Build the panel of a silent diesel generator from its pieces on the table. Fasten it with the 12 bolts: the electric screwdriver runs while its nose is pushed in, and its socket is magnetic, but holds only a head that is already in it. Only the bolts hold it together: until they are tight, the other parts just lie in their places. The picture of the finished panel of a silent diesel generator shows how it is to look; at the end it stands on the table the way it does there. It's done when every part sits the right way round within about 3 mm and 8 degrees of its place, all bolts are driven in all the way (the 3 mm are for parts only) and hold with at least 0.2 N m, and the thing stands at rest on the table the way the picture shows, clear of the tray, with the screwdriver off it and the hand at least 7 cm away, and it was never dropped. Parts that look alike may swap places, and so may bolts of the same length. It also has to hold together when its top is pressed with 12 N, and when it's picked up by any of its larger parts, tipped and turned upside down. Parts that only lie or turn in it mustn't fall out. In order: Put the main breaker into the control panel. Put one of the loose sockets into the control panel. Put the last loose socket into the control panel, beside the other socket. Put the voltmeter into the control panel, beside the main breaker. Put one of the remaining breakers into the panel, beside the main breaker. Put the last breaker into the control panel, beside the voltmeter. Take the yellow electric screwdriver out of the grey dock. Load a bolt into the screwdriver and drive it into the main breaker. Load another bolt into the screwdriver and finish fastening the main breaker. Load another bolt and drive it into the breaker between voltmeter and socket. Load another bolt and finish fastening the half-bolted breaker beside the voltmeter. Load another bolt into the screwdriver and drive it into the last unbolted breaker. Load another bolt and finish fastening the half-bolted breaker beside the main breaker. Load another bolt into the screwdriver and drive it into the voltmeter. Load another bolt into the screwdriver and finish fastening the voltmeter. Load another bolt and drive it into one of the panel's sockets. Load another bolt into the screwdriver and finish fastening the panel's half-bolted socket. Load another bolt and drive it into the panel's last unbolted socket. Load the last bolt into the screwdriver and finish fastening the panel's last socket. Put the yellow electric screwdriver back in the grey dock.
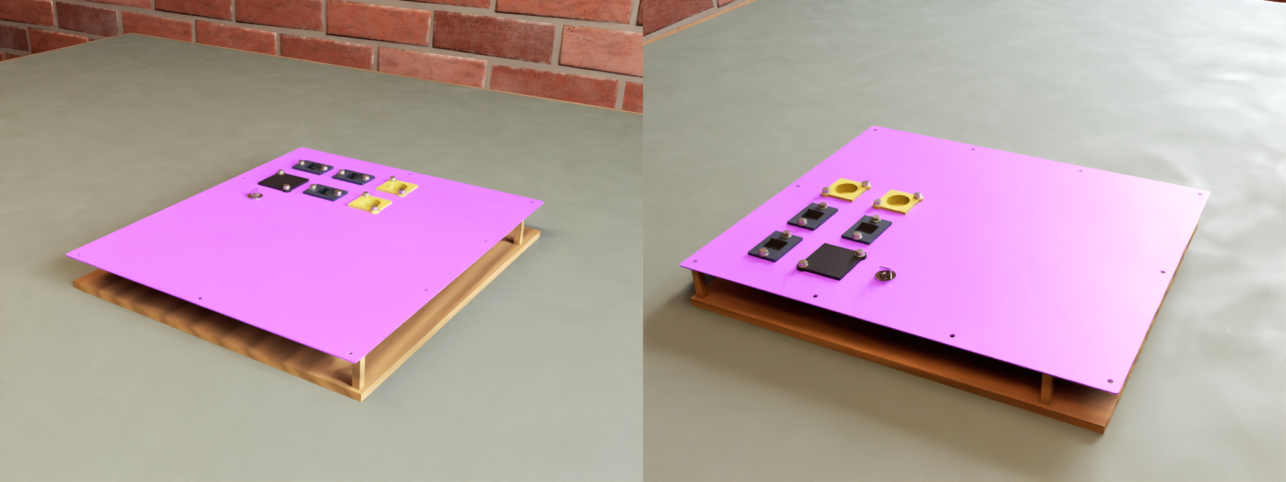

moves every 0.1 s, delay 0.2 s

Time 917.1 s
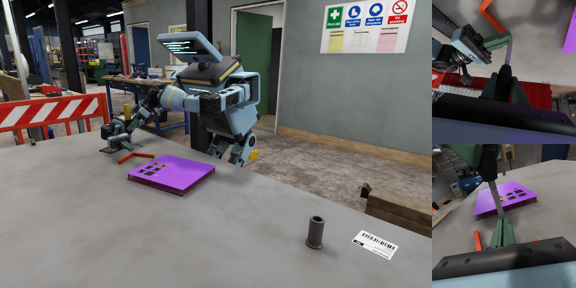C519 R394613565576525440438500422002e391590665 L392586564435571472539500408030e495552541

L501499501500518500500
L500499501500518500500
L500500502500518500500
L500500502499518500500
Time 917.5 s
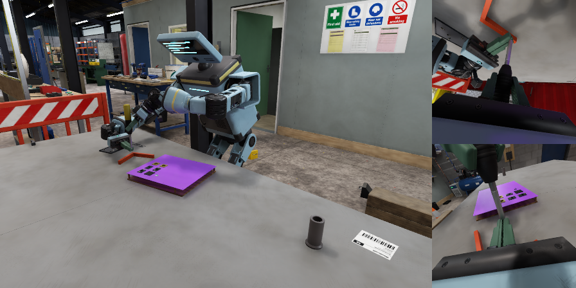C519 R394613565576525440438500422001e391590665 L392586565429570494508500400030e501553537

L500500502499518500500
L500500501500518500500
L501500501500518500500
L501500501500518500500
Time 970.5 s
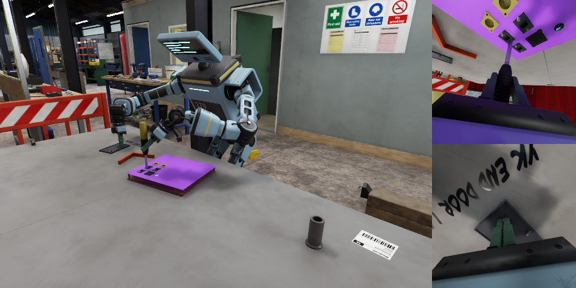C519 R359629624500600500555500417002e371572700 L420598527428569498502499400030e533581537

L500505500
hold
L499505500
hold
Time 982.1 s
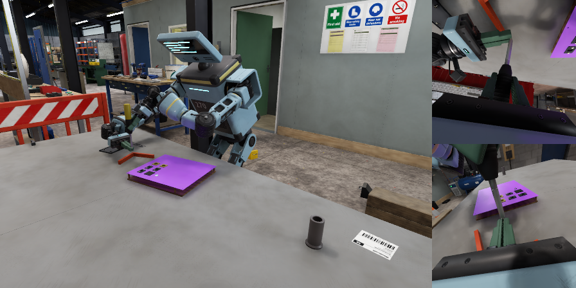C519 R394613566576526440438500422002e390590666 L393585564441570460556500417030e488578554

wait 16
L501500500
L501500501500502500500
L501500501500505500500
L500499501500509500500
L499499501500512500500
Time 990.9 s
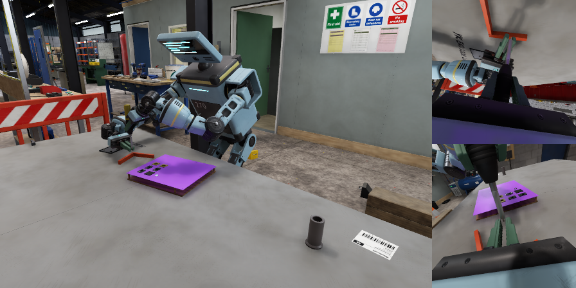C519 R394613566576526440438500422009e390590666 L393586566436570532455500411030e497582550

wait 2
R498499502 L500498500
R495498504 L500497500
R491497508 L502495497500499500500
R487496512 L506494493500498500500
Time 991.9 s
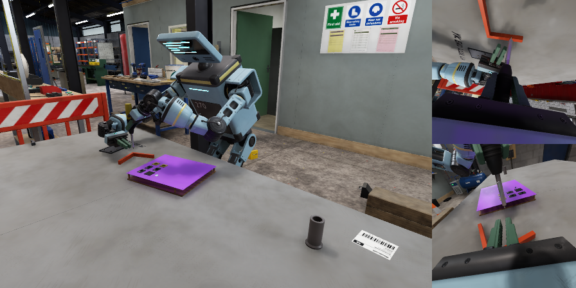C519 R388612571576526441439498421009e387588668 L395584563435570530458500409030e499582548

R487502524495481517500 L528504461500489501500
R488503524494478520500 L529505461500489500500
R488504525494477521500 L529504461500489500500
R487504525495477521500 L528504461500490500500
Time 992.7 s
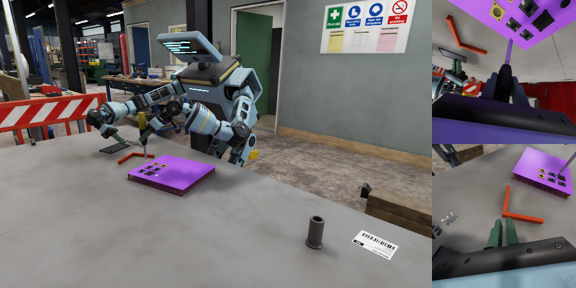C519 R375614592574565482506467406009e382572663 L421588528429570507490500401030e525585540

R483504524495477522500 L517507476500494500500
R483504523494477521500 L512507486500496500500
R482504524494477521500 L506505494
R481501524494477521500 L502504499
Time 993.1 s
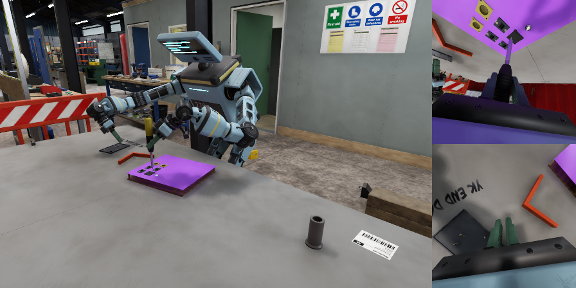C519 R367615603553585498548468418009e377569670 L430592516428570500501500400030e534586539

R481501523494477521500
R482502521495478520500
R484505518496480518500
R487508515496483515500
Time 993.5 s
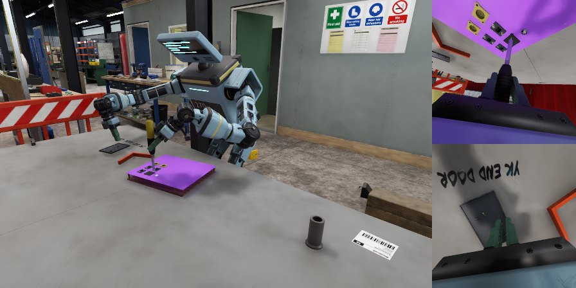C519 R359616613522597503581483444009e372567683 L431593515428570499502500400030e536587540

R491511510497488510500
R494512506498493506500
R497511503499497503500
R499509501
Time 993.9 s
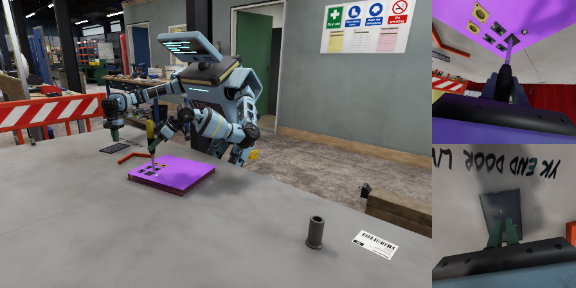C519 R354620619502600501594498465009e370567693 L431593515428570499502500400030e536587540

R500505500
hold
hold
hold
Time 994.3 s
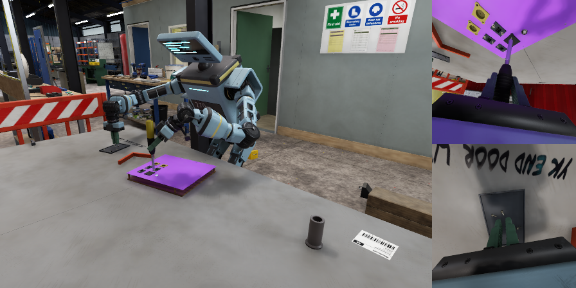C519 R353623619500600500594500466009e370568695 L431593515428570499502500400030e536587540

hold
L501500500
hold
hold
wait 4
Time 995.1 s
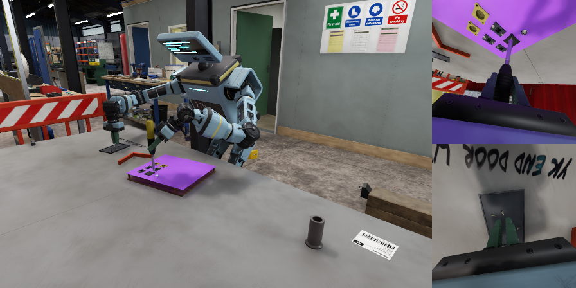C519 R353623619500600500594500466009e370568695 L431593515428570499502500400030e536587540

hold
hold
hold
hold
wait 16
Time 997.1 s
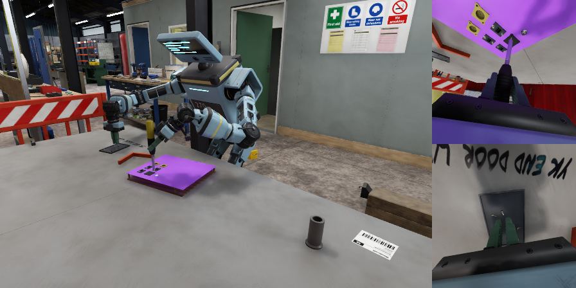C519 R353623619500600500594500466009e370568695 L431593515428570499502500400030e536587540

L500500500
L500501500
L500502501
L500502501
L500502500
L500503500
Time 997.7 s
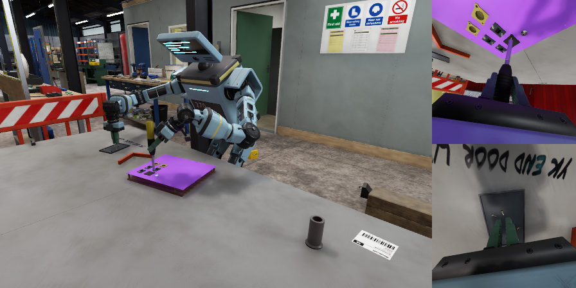C519 R353623619500600500594500466009e370568695 L431594515428570499502500400030e536587540

L500503500
L500504500
L501504500
L501504500
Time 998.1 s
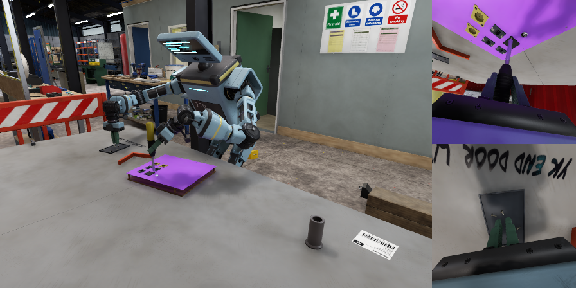C519 R353623619500600500594500466009e370568695 L431596515428570499502500400030e537588540

L500499500
hold
hold
hold
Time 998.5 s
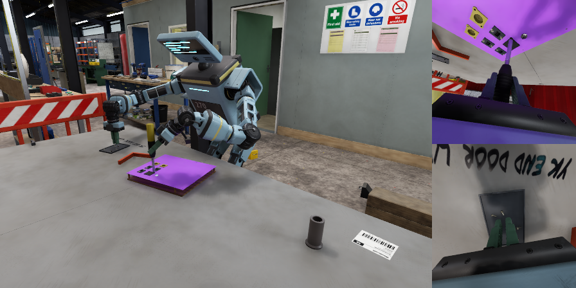C519 R353623619500600500594500466009e370568695 L431597515428570499502500400030e537588541

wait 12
L501500500
R500502501 L501501500
R500504501 L500503500
R501506501 L499504500
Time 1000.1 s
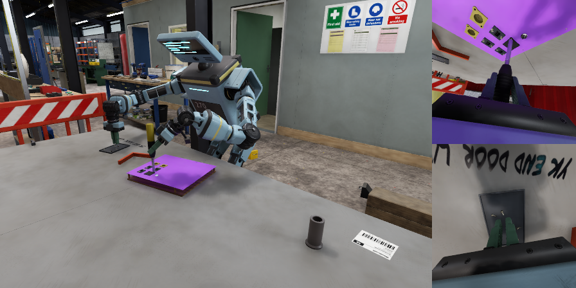C519 R353623619500600500594500466009e370568695 L431597515428570499502500400030e537588541

R501507501500501500500 L499505500500499500500
R500508502 L499505500
R500508502
R500506501 L500504500
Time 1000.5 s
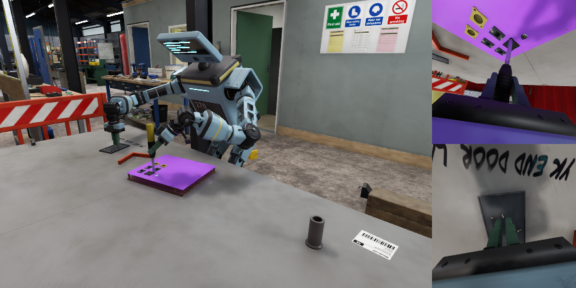C519 R354626620500600500594500466009e371569695 L431597515428570498503500400030e537588541

R500505500
R500504499
R500503499
L499505501
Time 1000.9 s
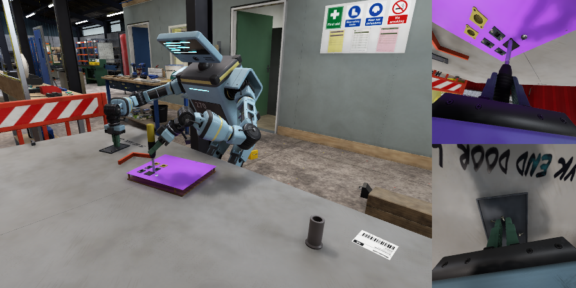C519 R354628621500600500594500465009e371570696 L431597515428569498503500400030e537589541

R500501500
hold
hold
R500501500500500500490 L500505500
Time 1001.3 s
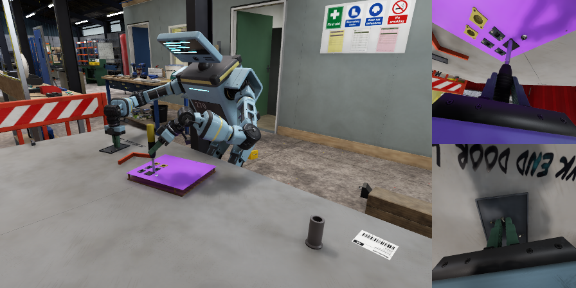C519 R354629620500600500594500465009e371571696 L431597515428569498503500400030e537589541

hold
hold
hold
hold
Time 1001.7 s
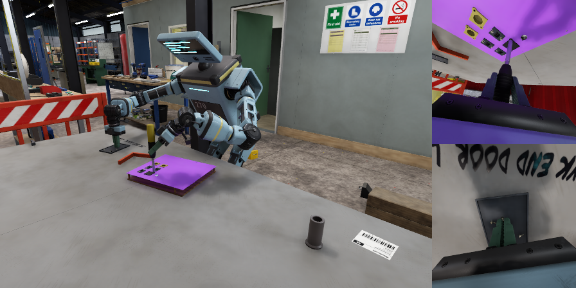C519 R354629620500600500594500465003e371571696 L431597515428569498503500400030e537589541

hold
hold
hold
hold
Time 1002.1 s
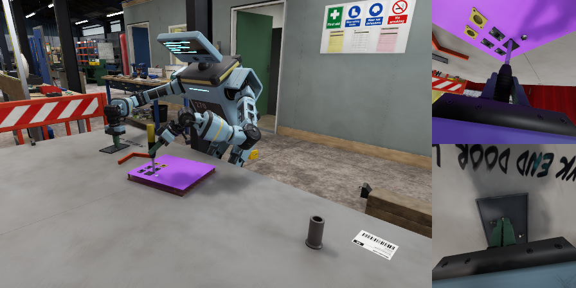C519 R354629621500600500594500465002e371571696 L431598515428569498503500400030e538589541

L500505500
hold
L500505500
hold
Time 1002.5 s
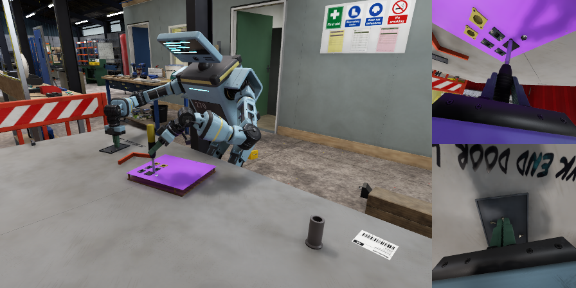C519 R354629620500600500594500465002e371571696 L431598515428569498503500400030e538589541

hold
L500505500
hold
hold
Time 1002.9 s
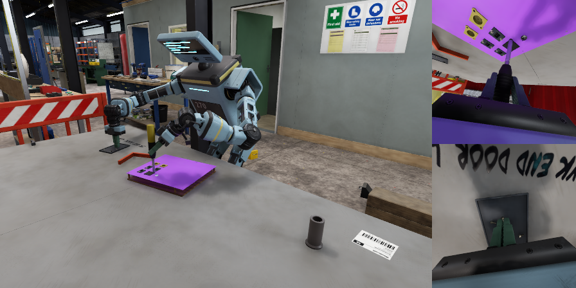C519 R354629620500600500594500465002e371571696 L431598515428569498503500400030e538589541

L500505500
hold
hold
L500506500
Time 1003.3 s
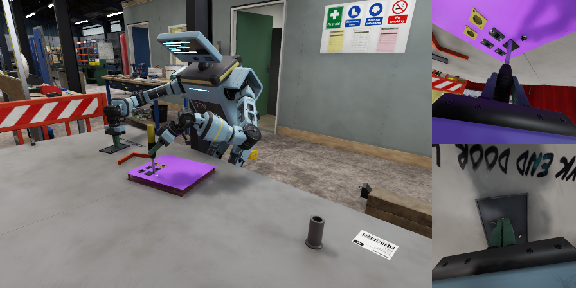C519 R354629620500600500594500465002e371571696 L431598515428569498503500400030e538589541

hold
hold
hold
hold
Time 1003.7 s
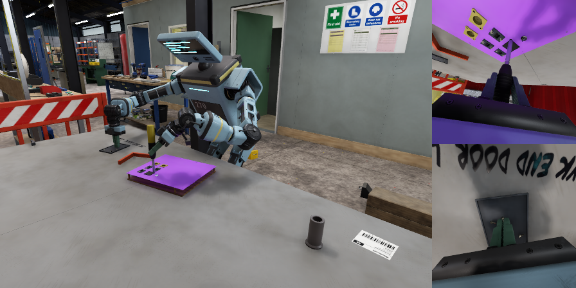C519 R354629620500600500594500465002e371571696 L431598515427569498503500400030e538589541

hold
hold
hold
hold
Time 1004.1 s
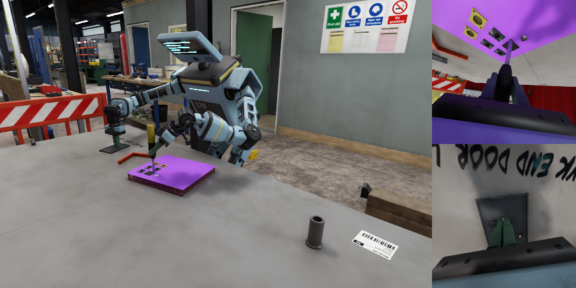C519 R354629620500600500594500465002e371571696 L431598515428569497504500400030e538589541

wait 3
L500504500
L499501500
L499499501
L499500501
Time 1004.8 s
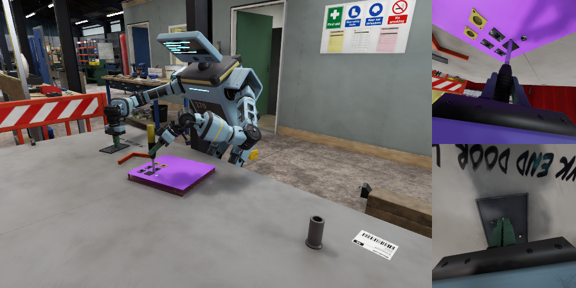C519 R354629620500600500594500465002e371571696 L431598515428569498503500400030e538589541

hold
hold
hold
hold
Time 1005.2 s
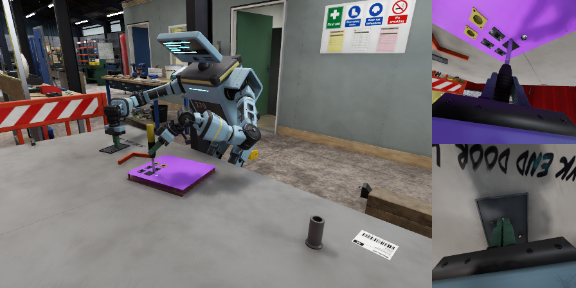C519 R354629620500600500594500465002e371571696 L431598515428569498503500400030e537589541

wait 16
L500500500
R500498500 L498491500
R500495500 L497480501
R501489499500502499500 L495466502
R503485497501504496500 L494463504500499500500
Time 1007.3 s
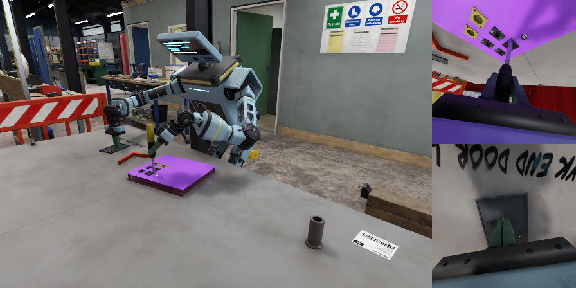C519 R354629620500600500594500465002e371571696 L430597515429570498503500400030e537588541

R507486493503508492500 L491463508500497500500
R511489489504513488500 L488465513499495501500
R514492484505518483500 L484466520499493501500
R516494481505522480500 L481466525500491500500
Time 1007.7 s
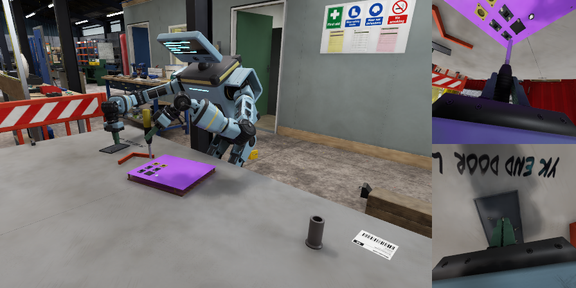C519 R356623618509600503590493457002e371569693 L427580518429570496506500400030e531582538

R518495479506524479500 L478469529500490500500
R518495478506523478500 L476474531500490501500
R518494477506523478500 L474481535500489501500
R518494475506524478500 L471487538500488500500
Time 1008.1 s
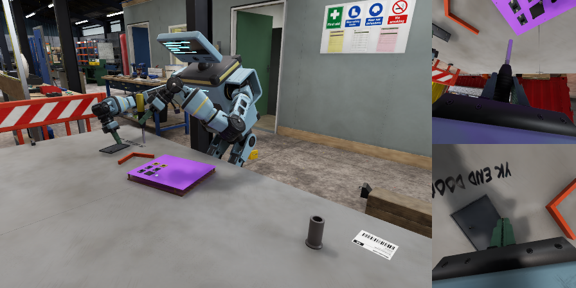C519 R363620610540592503565474429002e373570680 L418567529430570486520500402030e519577537

R517494475506524478500 L471496538500487500500
R516495474506524478500 L472505537500487500500
R516495474506524478500 L474514535500488500500
R516495475506524478500 L476520534500489501500
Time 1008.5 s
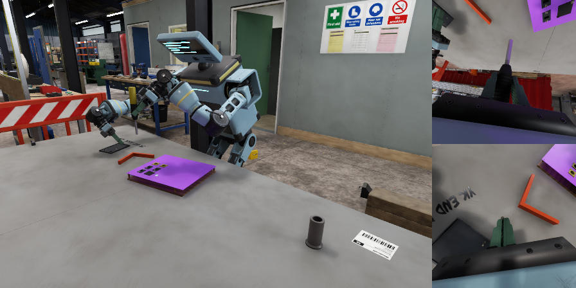C519 R371618599568573491524466409002e379571667 L405563546434570472538500408030e501574543

R515495475506524478500 L479526531500491501500
R513494474506524478500 L483528525500493500500
R513494473505524479500 L489525518500494500500
R513494473505523479500 L493521512500496500500e495507509
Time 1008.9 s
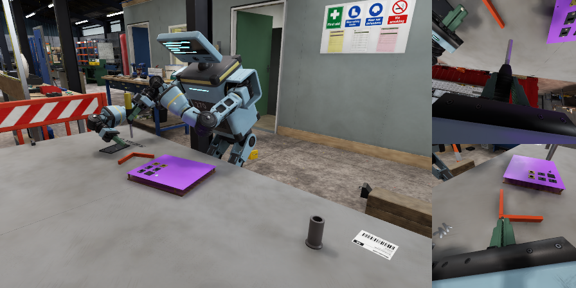C519 R378615587581549469478475406002e383574662 L395573560439569462552500415030e489577553

R513495475505520481500 L497514507
R515496476504516485500 L499508503
R516498479502511491500
R517500482501506495500
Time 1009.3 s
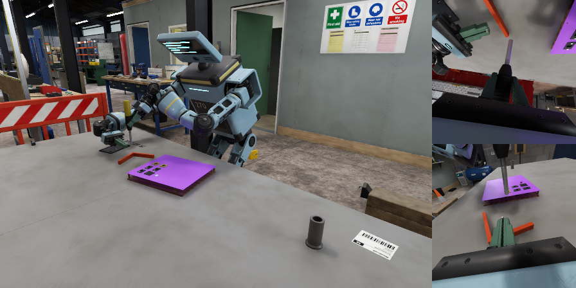C519 R383613577580530448448492415002e386584666 L392581564441570459557500418030e486580557

R517501484
R515502486500501500500
R512502490
R508502494
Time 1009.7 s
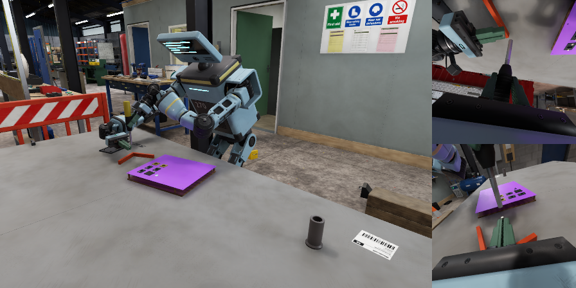C519 R391613568576524440438500421002e389589666 L392582564441570460556500417030e486581558

hold
hold
hold
hold
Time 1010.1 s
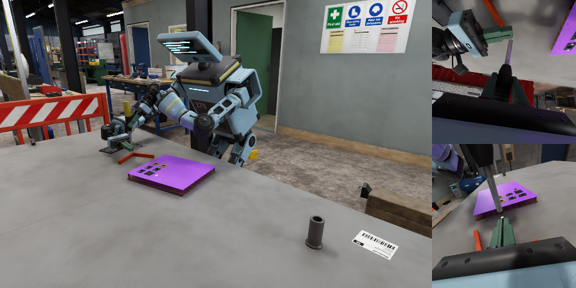C519 R394614566576524440438500422002e390590665 L392582564441570460556500417030e486581558

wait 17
L500501500
L500502501
L500503501
L500503501
L500503500
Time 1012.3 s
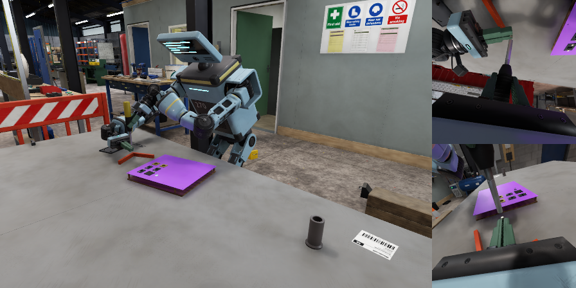C519 R394614566576524440438500422002e390590665 L392583564441570460556500417030e486581558

L500503500
R500499500 L500504500
L500504500
L500504501
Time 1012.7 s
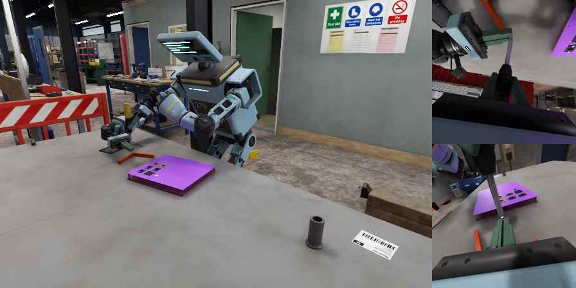C519 R394614566576524440438500422002e390590665 L392584564441570460556500417030e486582558

L500504501
R500500500500500499500 L501504500
R500499500500500500500 L501499500
hold
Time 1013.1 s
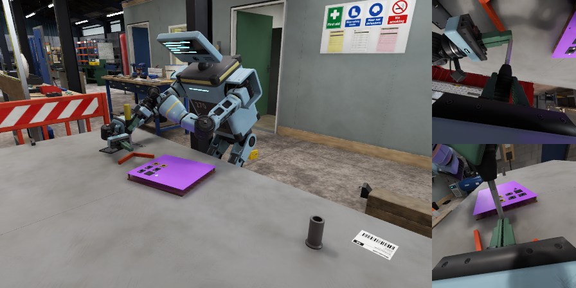C519 R394614566576524440438500422002e390590665 L392586564441569459556500417030e487583558

hold
hold
L500499500
hold
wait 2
